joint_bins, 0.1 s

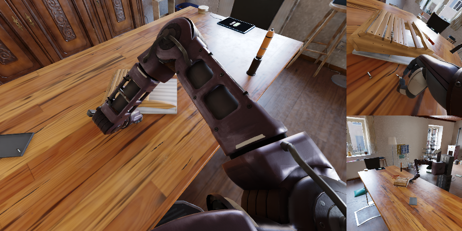R joints 101 4 -131 101 64 -76 161, 505 -12 11, 16 13 -98, 63 -78 0, 6, tips 15 26 91, 15 52 92, 5 37 63, -8 34 55, -18 33 50. Torso joints 563. Base. Head -24 53. Camera 119 -31 516, 55 -24 -80, -41 -91 0

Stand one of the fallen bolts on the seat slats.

126 127 127 125 126 129 127 17 128 128 128 128 128 128 128 128 128 128 128 128 128 128 128 128 128 128 128 128 128
